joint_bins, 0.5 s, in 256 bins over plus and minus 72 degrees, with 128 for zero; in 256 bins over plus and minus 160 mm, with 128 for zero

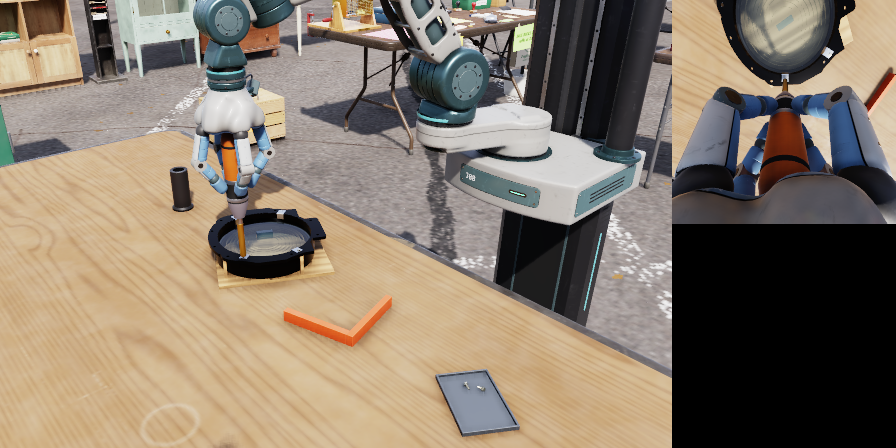R joints 21 -7 28 87 0 65 -91, 632 -162 961, 0 0 -100, 22 98 0, 28, tips 0 -23 156, 25 0 156, 0 23 157, -22 0 157. Torso joints 581. Base. Camera 1129 654 1354, -59 -67 -45, -75 66 0

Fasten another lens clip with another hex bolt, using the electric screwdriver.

128 128 129 129 128 126 128 20 128 129 128 128 128 127 129 128 127 128 128 128 128 128 128 128
